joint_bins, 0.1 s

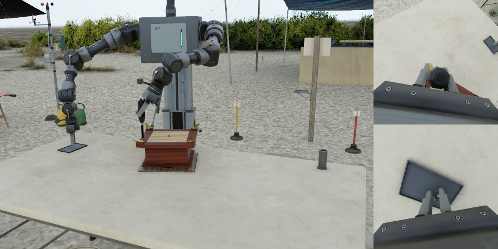R joints 45 59 -96 70 -39 -6 -9, 369 -549 32, 0 0 -100, -95 -31 0, 17. L joints 72 7 -80 57 -52 -6 65, 672 -34 294, 25 -53 -81, -91 -42 0, 31. Torso joints 934. Base. Camera 2355 507 698, -95 -18 -26, -18 98 -2

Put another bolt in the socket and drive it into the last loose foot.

128 127 128 127 128 129 128 39 128 128 128 128 128 128 128 1 128 128 128 128
